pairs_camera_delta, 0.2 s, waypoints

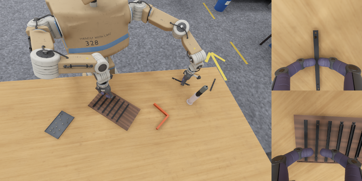R -199 32 882, -12 49 87, 85 49 -16, 13, tips 0 -15 130, 0 14 131. L 375 -66 1104, -12 49 87, -40 77 -49, 4, tips 0 11 129, 0 -10 130. Base. Camera 1637, 12 -49 -86

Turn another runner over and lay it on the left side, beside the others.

R: position x=+0 y=+0 z=+0 rotation rx=+0.0 ry=+0.0 rz=-0.1 grip=-1 thumb thumb_x=+0 thumb_y=+0 thumb_z=+0 index index_x=+0 index_y=+1 index_z=+0 | L: position x=+0 y=-4 z=-7 grip=-4 thumb thumb_x=+0 thumb_y=-5 thumb_z=-3 index index_x=+0 index_y=+8 index_z=-4
